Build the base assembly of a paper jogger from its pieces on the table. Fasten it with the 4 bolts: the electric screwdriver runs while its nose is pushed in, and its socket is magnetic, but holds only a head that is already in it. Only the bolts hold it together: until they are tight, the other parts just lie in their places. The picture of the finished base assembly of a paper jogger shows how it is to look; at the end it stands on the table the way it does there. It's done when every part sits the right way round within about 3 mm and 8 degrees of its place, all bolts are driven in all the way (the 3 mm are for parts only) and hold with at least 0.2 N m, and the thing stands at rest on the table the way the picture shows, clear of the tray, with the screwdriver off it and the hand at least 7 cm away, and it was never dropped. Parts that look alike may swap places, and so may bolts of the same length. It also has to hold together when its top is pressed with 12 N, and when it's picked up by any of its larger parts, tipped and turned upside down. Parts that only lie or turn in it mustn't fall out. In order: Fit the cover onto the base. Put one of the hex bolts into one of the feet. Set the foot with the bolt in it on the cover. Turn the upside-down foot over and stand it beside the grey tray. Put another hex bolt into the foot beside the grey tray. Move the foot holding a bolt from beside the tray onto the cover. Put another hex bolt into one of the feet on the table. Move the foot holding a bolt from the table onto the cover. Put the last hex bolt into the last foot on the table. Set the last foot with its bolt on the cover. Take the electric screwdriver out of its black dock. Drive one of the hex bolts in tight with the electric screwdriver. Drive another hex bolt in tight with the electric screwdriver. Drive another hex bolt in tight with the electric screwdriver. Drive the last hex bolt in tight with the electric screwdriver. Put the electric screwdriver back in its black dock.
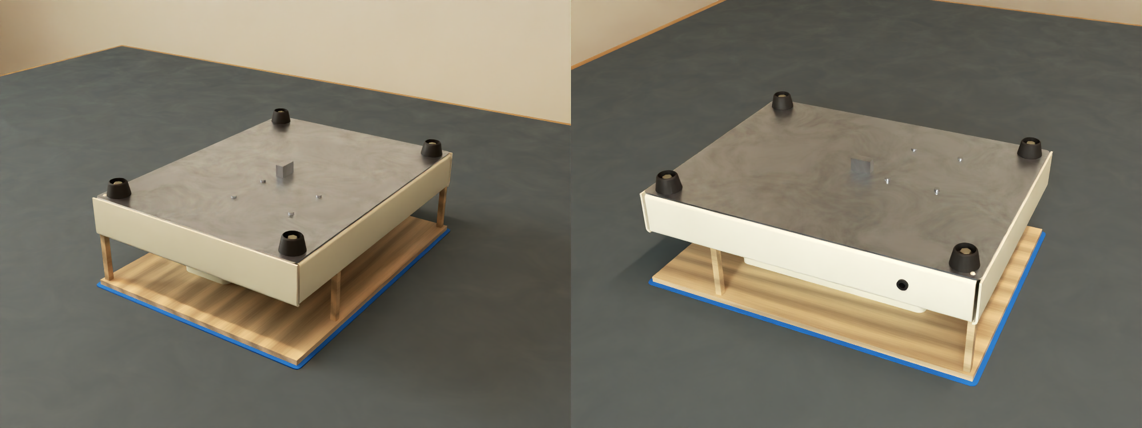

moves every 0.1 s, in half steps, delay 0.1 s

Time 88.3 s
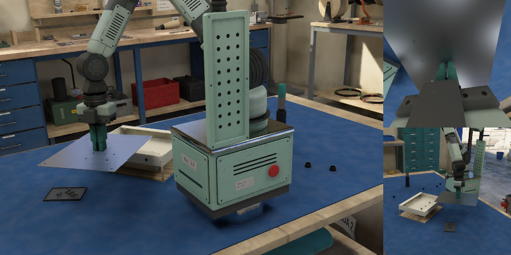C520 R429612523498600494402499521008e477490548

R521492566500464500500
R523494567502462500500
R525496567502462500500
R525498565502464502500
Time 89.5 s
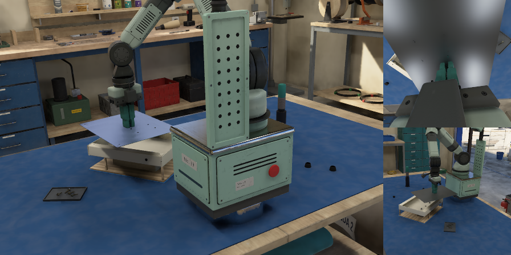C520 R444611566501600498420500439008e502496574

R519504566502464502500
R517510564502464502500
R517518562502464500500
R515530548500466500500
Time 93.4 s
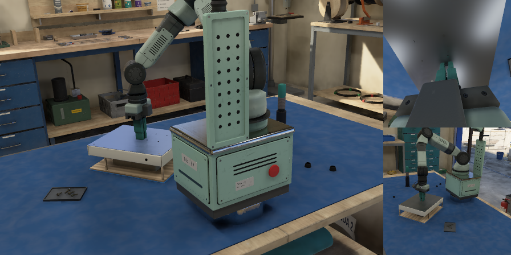C520 R449631588501600500458500409008e507515590

hold
R498502498
R500500498
R502500498
R502500500
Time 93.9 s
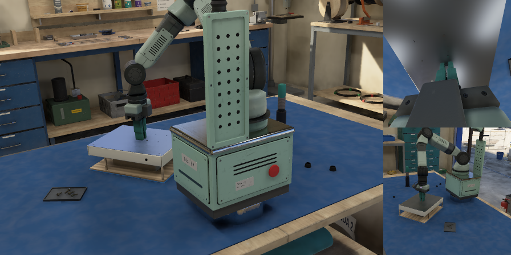C520 R449631588501600500458501409008e506515590

hold
R502500502
R500500502
R498500500
R498500498
hold
R499500496
R502500498
hold
R504500499
R502500502
R501500504
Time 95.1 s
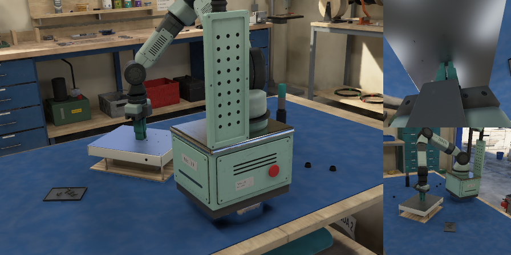C520 R449631588500600501458501409008e506515590

R498500502
R496500501
R496500499
R497502496
R499502496
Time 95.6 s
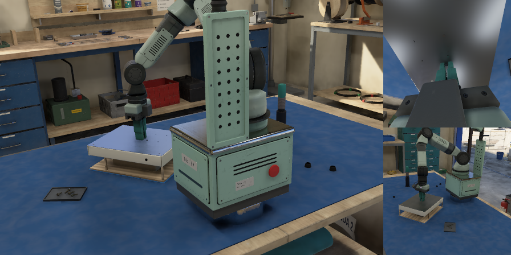C520 R449631588501600500458501409008e506515590

R503502495
hold
hold
hold
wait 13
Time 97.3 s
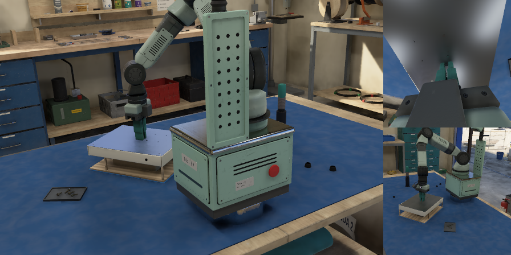C520 R449631588500600501458501409008e506515589

hold
hold
hold
hold
hold
hold
hold
R502500500500502500500
R500498502
hold
R498498502
hold
R500500502
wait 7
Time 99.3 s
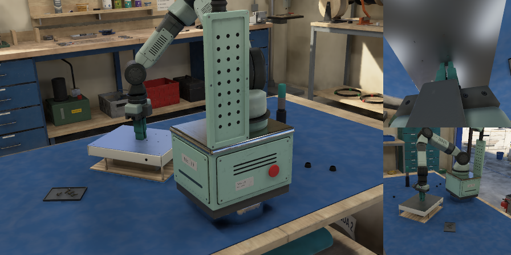C520 R449631588500600500458500409008e507515590

hold
hold
hold
hold
hold
hold
hold
hold
hold
hold
hold
hold
hold
R500498502
hold
hold
hold
R500500502
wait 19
R500504500502500500522
hold
hold
hold
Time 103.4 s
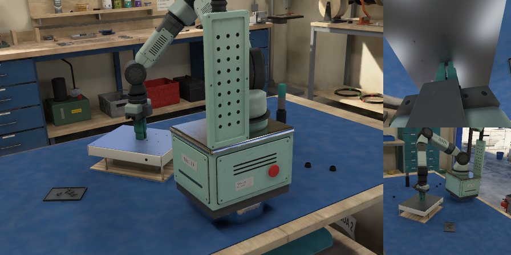C520 R449631588500600501457501410008e507515590

hold
hold
hold
hold
hold
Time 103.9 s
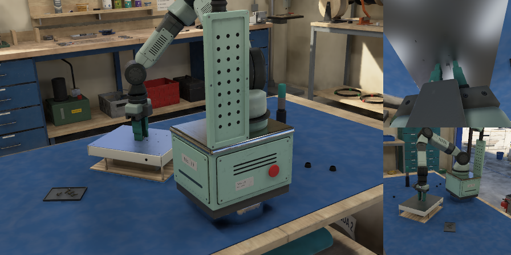C520 R449631589501600501457502410029e506514589

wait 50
R497500496
R495482495e508494499
R488462489500502500520
R471462466500506500500
R449474438498512500500
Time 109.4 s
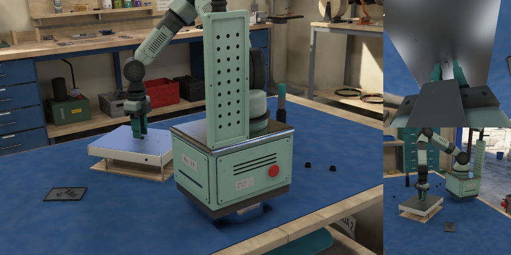C520 R448627588500600501457501410030e507513589

R435490426498524500500
R429504427498532500500
R428510429500534500500
R425510427500536502500
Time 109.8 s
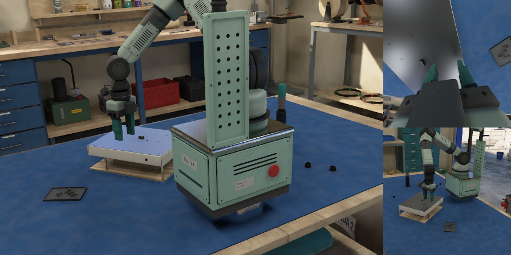C520 R435624573500600500443500418050e495511583

R428510429500536502500
R428512429500534500500e427520466
R428516429500534500500
R427516427500536500500
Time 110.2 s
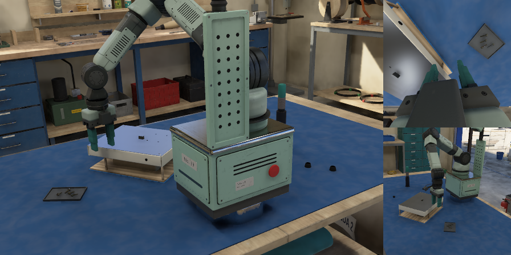C520 R420627558500600500424500436050e478513575

R425518427500536500500
R428518435500534502500
R431518437500526502500
R440514446500518500500
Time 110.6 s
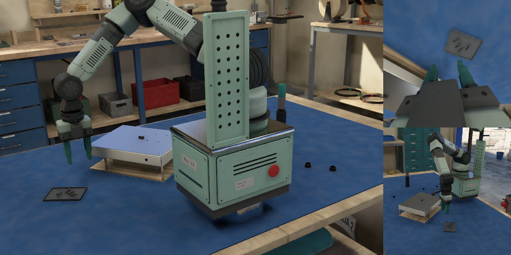C520 R404630542500600500409500458050e462519565

R452512456500510500500
R463510467
R479506481
hold
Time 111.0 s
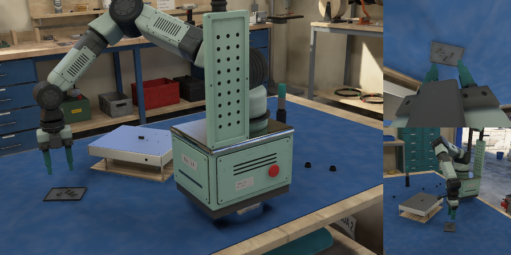C520 R393633533500600500406500466050e453525557

hold
hold
hold
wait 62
R500500500500502500464
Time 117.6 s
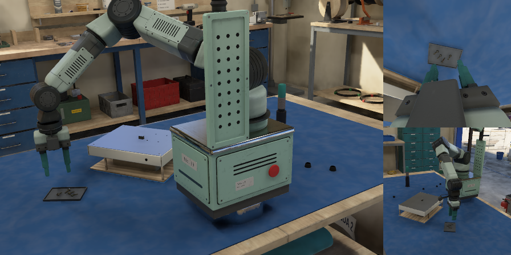C520 R393633532500600500406500466050e453525556

R500500500500512500500
R500502500498520500500
R500504502498528500500
R500506502498534500500
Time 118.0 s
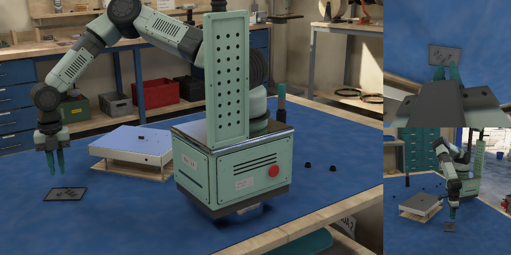C520 R393634532500600499403500476014e453525556

R498504500500538500500
R500504500500538500500
R500504500498536500500e500500498
R500504502498536500500
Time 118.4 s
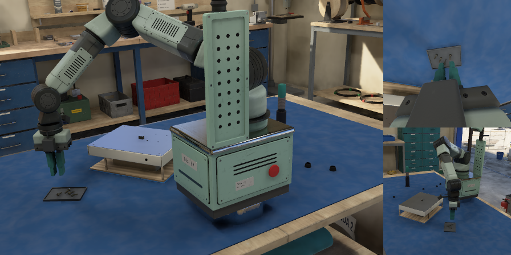C520 R392635532500600499400500500014e452524554

R498506500498538500500
R498506498498538500500
R498504500498536500500
R498502502500538500500
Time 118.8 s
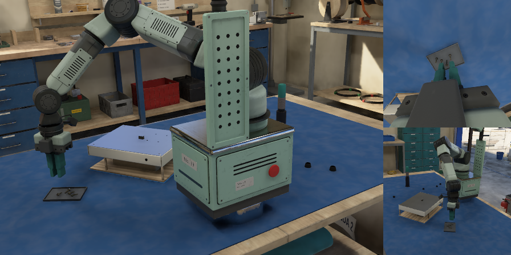C520 R392636532499600498405500531014e451524553

R500502502500538500500
R500504502498538500500
R498504502498536500500
R498504500498536500500
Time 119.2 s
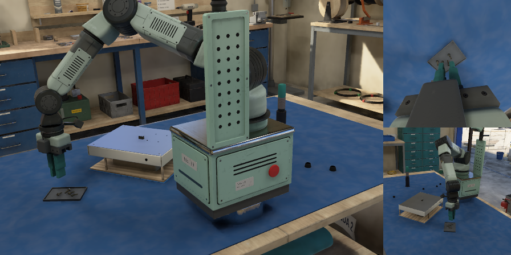C520 R392637532498600497417500556014e451523551

R498504500500538502500
R498504500500538502500
R498504502498536500500
R499504504498536500500
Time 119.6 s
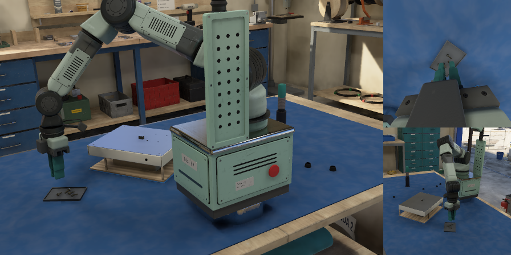C520 R392637533496600497436500576014e450521549

R500504502500538502500
R500504502500538502500
R500504500498536500500
R498504502498536500500
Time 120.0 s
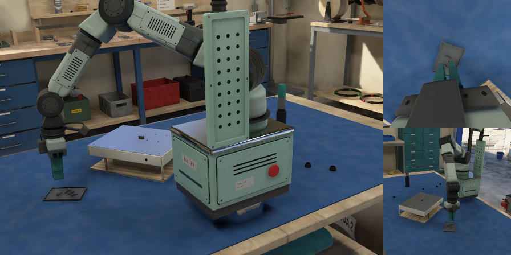C520 R392638533495600498459500591014e449520546

R498504502500538502500
R500504502500536502500
R500504502500536502500
R498504502500538502500e496498488
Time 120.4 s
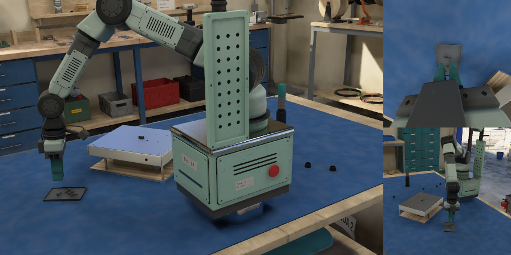C520 R391639534493600499486500599014e448519542

R498504502500536502500
R501504504500536500500
R500504502500538500500
R498504502500538502500
